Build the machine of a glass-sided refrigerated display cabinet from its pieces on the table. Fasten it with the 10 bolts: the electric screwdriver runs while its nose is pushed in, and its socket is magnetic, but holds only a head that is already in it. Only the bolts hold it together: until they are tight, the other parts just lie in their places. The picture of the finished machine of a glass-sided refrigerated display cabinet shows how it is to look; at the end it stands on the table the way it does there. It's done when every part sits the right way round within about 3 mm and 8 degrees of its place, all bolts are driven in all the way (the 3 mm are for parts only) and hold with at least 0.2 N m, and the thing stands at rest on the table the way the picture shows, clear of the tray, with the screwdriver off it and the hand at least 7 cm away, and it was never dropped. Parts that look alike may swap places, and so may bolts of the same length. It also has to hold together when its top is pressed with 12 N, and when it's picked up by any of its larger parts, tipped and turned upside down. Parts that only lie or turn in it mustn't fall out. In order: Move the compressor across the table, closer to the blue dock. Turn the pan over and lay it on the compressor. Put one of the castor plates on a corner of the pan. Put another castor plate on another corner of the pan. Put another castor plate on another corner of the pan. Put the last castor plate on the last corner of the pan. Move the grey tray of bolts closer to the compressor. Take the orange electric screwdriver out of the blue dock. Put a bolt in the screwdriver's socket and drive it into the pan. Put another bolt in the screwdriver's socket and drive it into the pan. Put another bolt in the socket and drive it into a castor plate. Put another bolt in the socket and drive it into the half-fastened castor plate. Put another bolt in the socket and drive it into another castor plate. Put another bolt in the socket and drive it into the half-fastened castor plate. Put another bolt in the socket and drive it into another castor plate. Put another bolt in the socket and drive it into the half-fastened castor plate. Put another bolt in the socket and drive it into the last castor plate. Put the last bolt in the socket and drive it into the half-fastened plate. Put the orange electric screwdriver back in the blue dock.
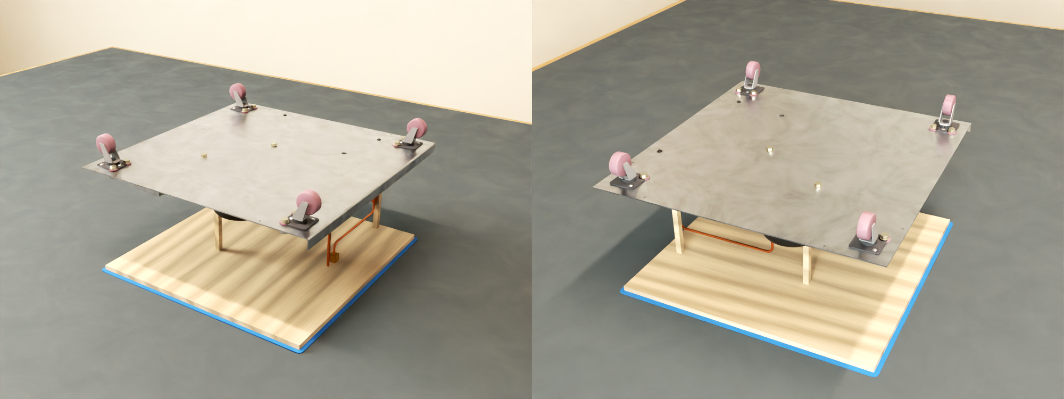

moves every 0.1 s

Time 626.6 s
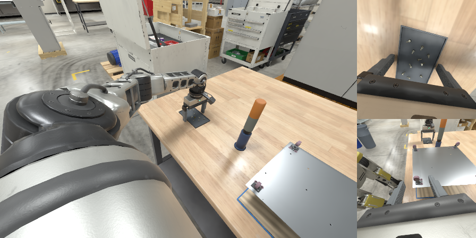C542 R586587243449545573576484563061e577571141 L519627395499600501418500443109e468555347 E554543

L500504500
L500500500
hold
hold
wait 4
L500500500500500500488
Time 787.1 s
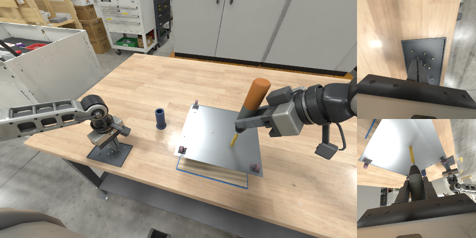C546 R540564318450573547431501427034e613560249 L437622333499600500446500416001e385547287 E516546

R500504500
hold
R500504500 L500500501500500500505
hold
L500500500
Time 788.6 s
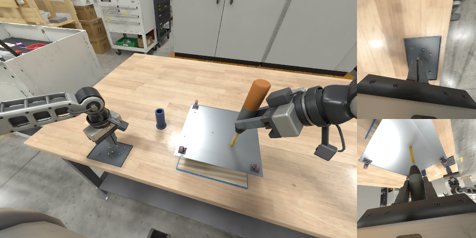C546 R540565318450573548431501427034e613560248 L437615333499600500446500416002e384544287 E516546

hold
R500504500
hold
R500504500
hold
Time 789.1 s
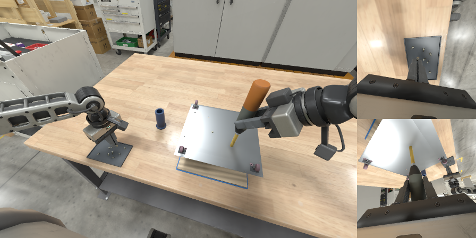C546 R540565318450573548431501427034e613560248 L437615333499600500446500416002e384544287 E516546

R500504500
hold
hold
R500504500
hold
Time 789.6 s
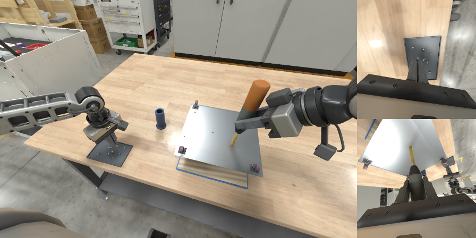C546 R540565318450573547431501427034e613560248 L437615333499600500446500416002e384544287 E516546

hold
R500504500
hold
hold
hold
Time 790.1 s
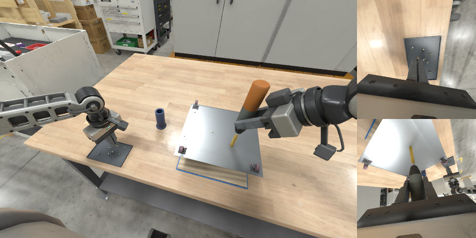C546 R540565318450573547431501427034e613560248 L437615333499600500446500416002e384544287 E516546

hold
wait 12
L500500500500500500490
R500500500 L502499500499499498500
R500494500 L506498500498499496500
R496486501499501500500 L509496501497499494500
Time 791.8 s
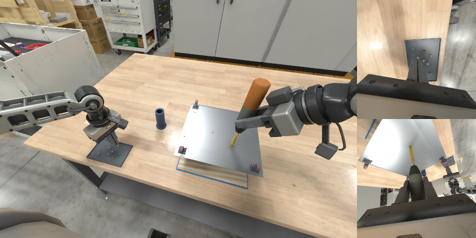C546 R540564318451573547431500428034e613560249 L439614333503600498447500415001e384544286 E516546

R492476503500502500500 L513493501497498491500
R486469505500504500500 L517492501495497488500
R480467507500506500500 L520491501494497485500
R477469508501506500500 L522489501493496484500
R477472508501506500500 L523488500493496484500
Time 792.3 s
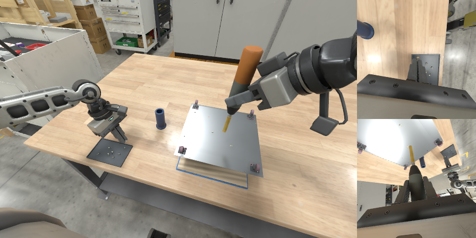C546 R530548322455573551425500434034e606553265 L449609333529595489453504412001e385545287 E516546

R478475508500506501500 L523487501493497483500
R478478508500506501500 L523487502493496483500
R476479509501506500500 L522487502493496484500
R475480510501507500500 L523486502494496484500
R474483511500507500500 L522486502494496483500
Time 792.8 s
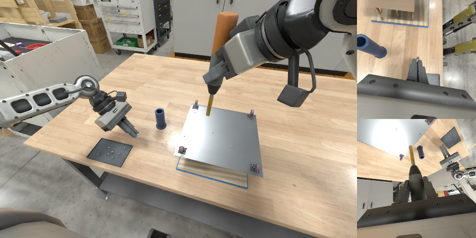C546 R517537327462573556417500444034e594543280 L462601334557579481461506408001e386548288 E516546

R472486510500507500500 L522486502493497483500
R471492510501508500500 L522485503493497483500
R471497511501508501500 L522485503493496484500
R471501511500508501500 L521486502493496484500
R471505511500508500500 L521485502493496484500
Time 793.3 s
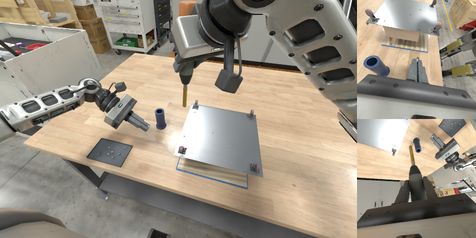C546 R501535333471574561410500457034e577536289 L474593336580555476469504405001e389553289 E516546

R472509510501507500500 L520485503493496484500
R474512509501507500500 L520485504494496484500
R477513507500506500500 L518488502495497486500
R480513506500505501500 L515489501495498488500
R485513505500504501500 L511492501496498491500
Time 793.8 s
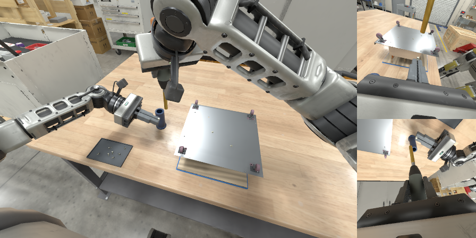C546 R489542337478574564405500468034e564535293 L483587337592531476475501403001e393560290 E516546

R489512503500503500500 L507494501497498494500
R492511502 L504496501499499496500
R494510501501501500500
R497509501
R498507500
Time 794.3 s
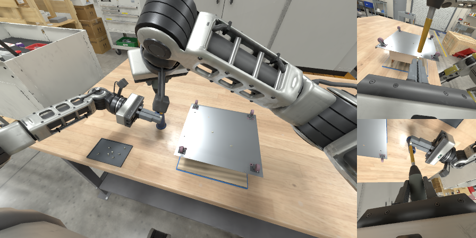C546 R485548339480573565404500471034e560538293 L485585337594524477476501403001e394562289 E516546

R499505500
hold
hold
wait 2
R501498500500501500500
hold
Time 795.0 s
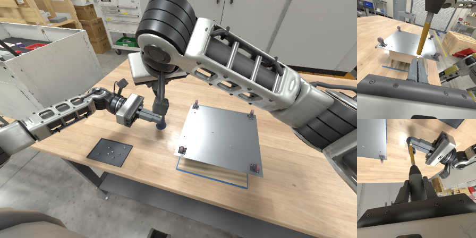C546 R485550339481573565404500472034e560539293 L485585337594524477476501403001e394562289 E516546

R500499499500500500500
hold
hold
R500499500
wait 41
R499501500
R499503500499500500500
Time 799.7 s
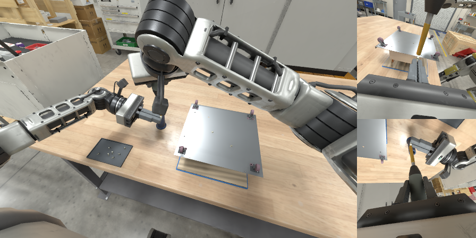C546 R484550339481574565404500472034e560539293 L485585337594524477476501403001e394562289 E516546

R499504500
R499503500
R499503500
R500503499
R500502499
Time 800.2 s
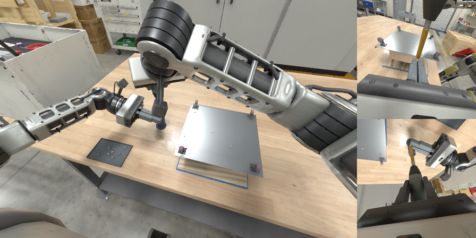C546 R484552339481574564404500472034e560540292 L485585337594525477476500403001e394562289 E516546

R500499500
R500498500
hold
hold
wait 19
R500499499500499500500
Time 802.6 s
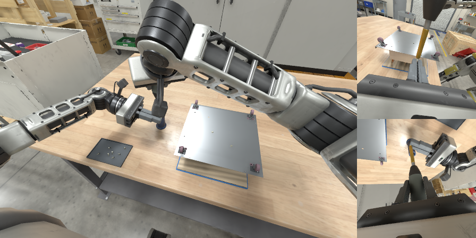C546 R484552339481574564404500472034e560540292 L485585337594525477476501403001e394562289 E516546

R500500499500496500500
R500500499500492500500
R500500499500488500500
R499500499500484500500
R499500499500483500500
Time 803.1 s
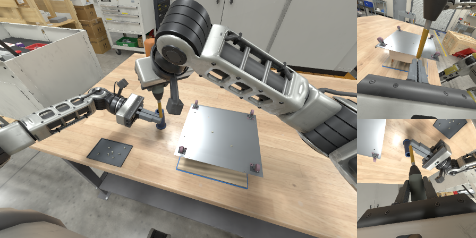C546 R484552339469574560411500455034e564542292 L485585337594525477476501403001e394562289 E516546

R499500499500482500500
R500500499500482500500
R500500499499482500500
R499500499499483500500
R499500499500483500500
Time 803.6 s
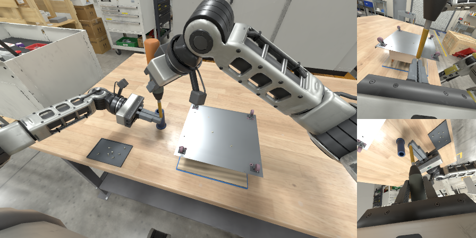C546 R483552339450574545434500425034e570544290 L485585337594525477476501403001e394562289 E516546

R500500499500482500500
R500500499500482500500
R500499499500482499500
R500499499500482499500
R500499499500483500500
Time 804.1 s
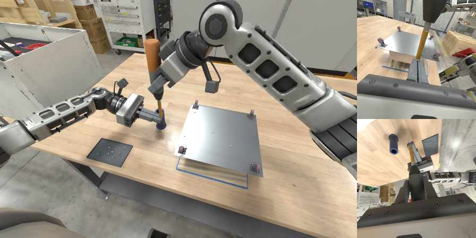C546 R483552338438574527460500408034e571544289 L485585337594524477476501403001e394562289 E516546

R500499499500483500500
R500499499500483499500
R500498499501484499500
R500498499501487500500
R501498500500491500500
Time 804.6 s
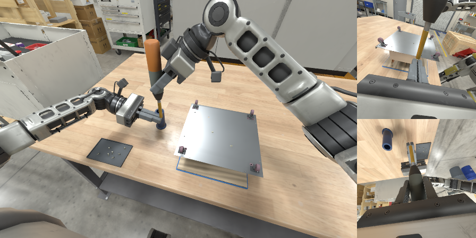C546 R483552338433574506491499400034e568543291 L485585337594524477476501403001e394562289 E516546

R500499500
R500500500501499499500
hold
R501499500
hold
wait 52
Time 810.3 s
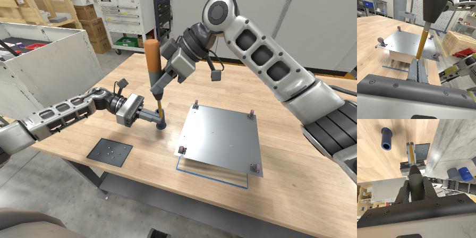C546 R483552338433574504493500400034e567543291 L485585337594524477476501403001e394562289 E516546

L500500500500500500515
L500500500500500500507
hold
hold
L500500499500500500506
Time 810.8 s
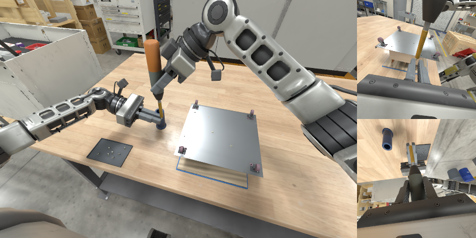C546 R483552338434575505493500400034e567543291 L485585337594524477476500403007e394562289 E516546

hold
hold
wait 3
R500498500 L499500501
R501493499 L494500502
R503487498 L488499502501500501500
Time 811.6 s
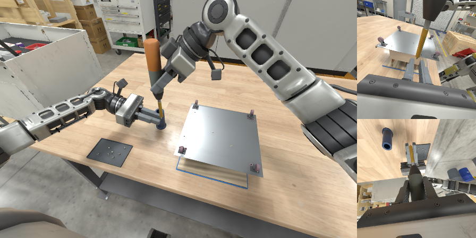C546 R483551338433574505493500400034e567542291 L484585338594524477476500403013e394562289 E516546

R512487494 L481502501502501504500
R523492488500501501500 L478505500503502508500
R533497483499503501500e534508489 L479509498504502513500
R539502479499503500500 L482513494505502516500
R542504478500502500500 L483514493506502517500
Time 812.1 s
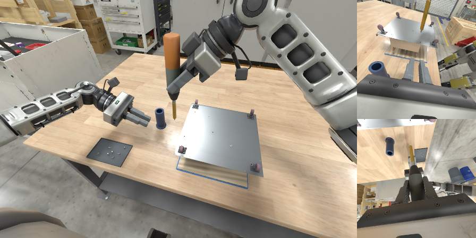C546 R492553326433574507490500401034e576549282 L468594332588543477474502403013e384560283 E516546

R544504477500502500500 L482514494506502518500
R544504477500503500500 L482514494506502518500
R544504477499503500500 L482514494506503518500
R544504477499503500500 L481514494506503518500
R544504477500503500500 L481514494506502518500
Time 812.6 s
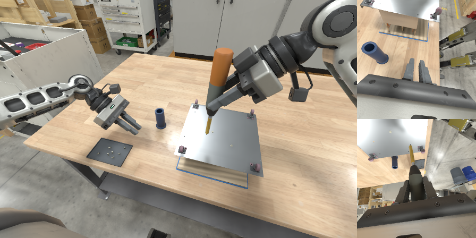C546 R516556314434574511484500401034e596555267 L458601329567572480469503405013e380552281 E516546

R544504477500502500500 L481513494506502517500
R544504478499502500500 L480513494506503517500
R543504479499503500500e528498458 L480513494506503518500
R541504479500503500500 L480512495507502518500
R536504481500502500500 L480512495507502518500
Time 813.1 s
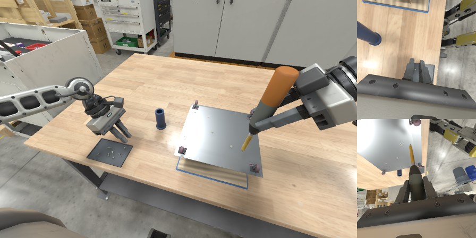C546 R544554306434574515478500402034e616552249 L452604331539592488463504407013e382543284 E516546

R530505484500502500500 L479512494506502518500
R521508489 L480511495505502517500
R513511493 L481511495505502516500
R507512497 L484511496505502514500
R503511498 L487511497504502512500
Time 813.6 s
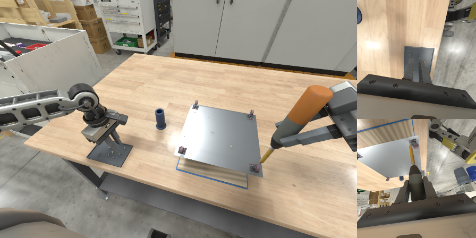C546 R554559301435574516477500403034e621552236 L441611328508600498459501409013e382543284 E516546

R501507499 L492513497502501508500
L495515498501501504496
L497514499501501502500
L499512500
L500508500
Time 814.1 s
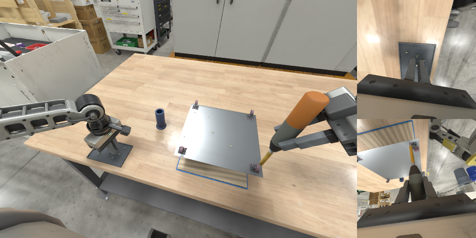C546 R554561300435574516477500403034e621552235 L439618327500600500457500410008e383545284 E516546

hold
hold
hold
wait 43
R500500500
R499502500
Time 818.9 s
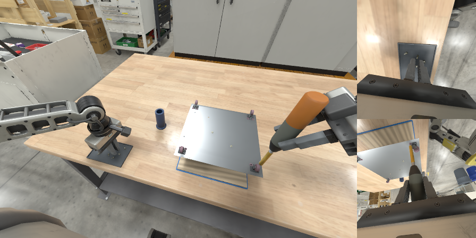C546 R554561300435574516477500403034e621552235 L439619327500600500457500410008e383546284 E516546

R499503499500500501500
R499502499
R500502500
R500502500
R500502500
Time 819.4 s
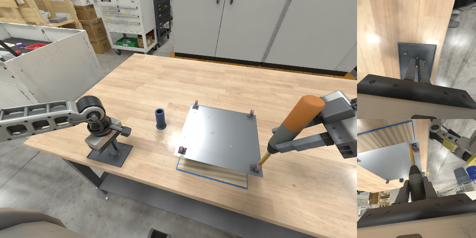C546 R554563300434574516477500403034e621553234 L439619327500600500457500410008e383546284 E516546

R500501499
R500501499
R500502499
hold
R500499500
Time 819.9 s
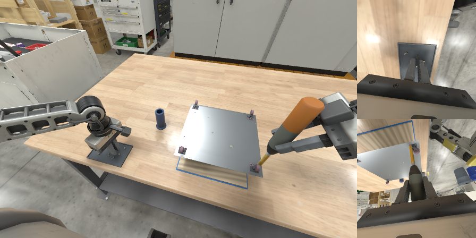C546 R554564300434573516476500403034e621553233 L439619327500600500457500410008e383546285 E516546

hold
hold
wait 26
L500501500
L500502500500501500500
L500504500500502500500
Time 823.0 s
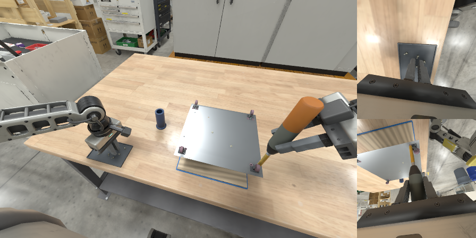C546 R554564300434574516477500403034e621553234 L439619327500600500457500410008e383546284 E516546

L500505500500502500500
L500505500500502500500
L500504500
L500504500
L500504500
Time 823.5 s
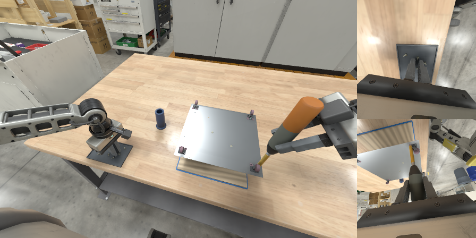C546 R554564300434574516477500403034e621553234 L439621327500600500454500411008e384547285 E516546

L500504499
L500504499
L500500500
hold
hold
hold
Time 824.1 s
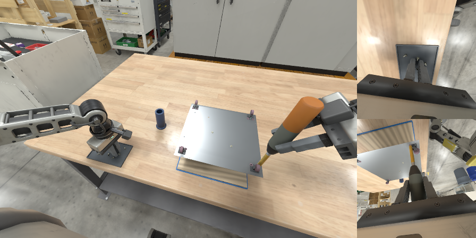C546 R554564300434574516477500403034e621553234 L439622327500600500454500411008e384547285 E516546

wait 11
L500500499500499500500
R500500500 L500500499500497500500
R500501500 L500500499500495500500
R501503500 L500500499500495500500
R501504499 L500500499500496500500
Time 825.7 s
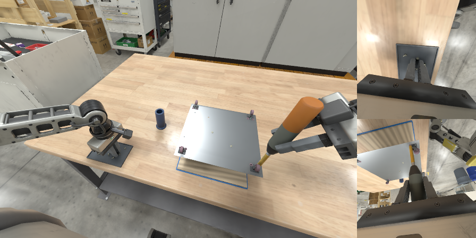C546 R554564300434573516477500403034e621553234 L439622327500600500460500408008e384547285 E516546

R501504499
R500504500
hold
hold
hold
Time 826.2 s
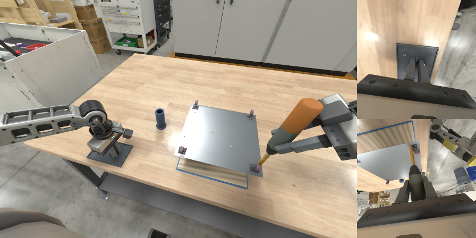C546 R554564300434573516477500403034e621553233 L439622327500600500461500408008e384547285 E516546

L500500500500500500497
R501503499
L500500501500500500497
hold
hold
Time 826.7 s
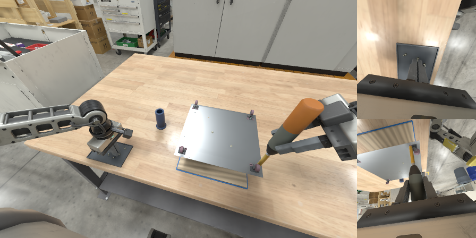C546 R554565300434573516477501403034e621553233 L439622327500600500461500408001e384547285 E516546

L501500500500500500505
hold
R500504499
hold
hold
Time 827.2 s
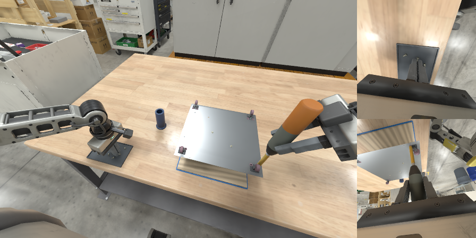C546 R554565300434573517477501403034e621553233 L439622327500600500461500408002e384547285 E516546

hold
hold
hold
hold
L500498500
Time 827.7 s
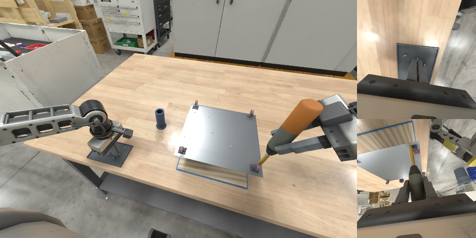C546 R554565300434573517477501403034e621553233 L439622327500600500461500408002e384547285 E516546

R501504499 L500495499
L500491500
L500487500
L500487500
L500489500
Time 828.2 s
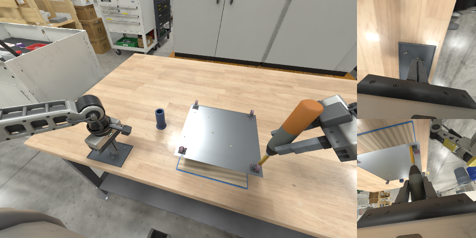C546 R554565300434573517477501403034e621554232 L439618327500600500461500408002e383545284 E516546

L500493500
L500497500
R500504500
hold
hold
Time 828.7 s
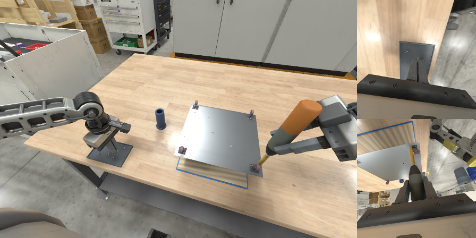C546 R554565300434573516477501403034e621554233 L439615327500600500461500408002e383544284 E516546

hold
hold
hold
hold
hold
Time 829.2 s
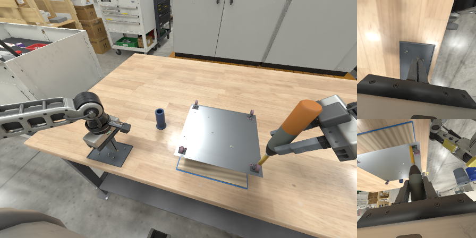C546 R554565300434573516477501403034e621554233 L439615327500600500461500408002e383544284 E516546

hold
R501504499
hold
hold
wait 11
L500500500500500500490
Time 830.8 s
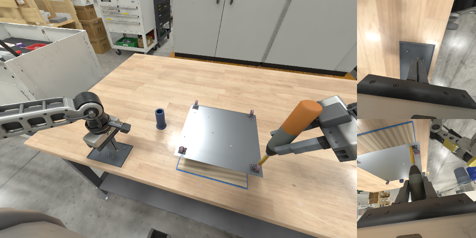C546 R554565300434573516477501403034e621554232 L439615327500600500461500408002e383544284 E516546

R500499500 L502499501499500499500
R499493500 L505497502499499496500
R492489503 L509495502498499493500
R483483507500499500500 L512493502497499491500
R473484513500498500500 L516492503496499488500
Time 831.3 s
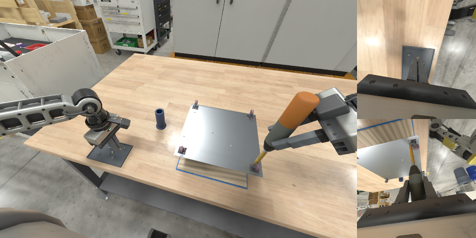C546 R550561302434574515477500403034e620554239 L442613328509600497463501407001e382544284 E516546

R466488518500497500500 L520491504495499485500
R464491519 L521489504495498484500
R467492517501498501500 L522487504495498483500
R470492516501498501500 L522487504495498483500
R471493516500498500500 L522487504494498483500
